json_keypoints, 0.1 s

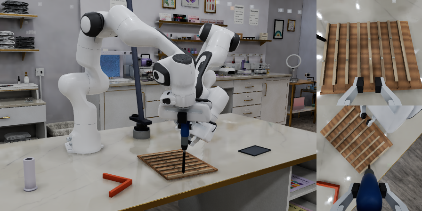R 606 -160 213, -23 26 -94, 76 65 -1, 34. L 475 -24 93, -10 -58 -81, -99 17 0, 20. Camera 1574 -923 509, -82 54 -17, 55 84 1
{"right": {"points": [633.5, -190.3, 325.8, 585.2, -177.2, 213.5, 626.4, -141.9, 212.9]}, "left": {"points": [487.4, 46.2, 190.3, 455.5, -20.2, 93.5, 494.8, -27.1, 93.5]}}

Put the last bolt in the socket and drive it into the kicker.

{"right": {"points": [632.2, -190.9, 323.8, 597.0, -166.5, 211.3, 612.5, -153.2, 211.1]}, "left": {"points": [487.5, 46.3, 190.3, 455.6, -20.1, 93.5, 494.9, -27.0, 93.5]}}
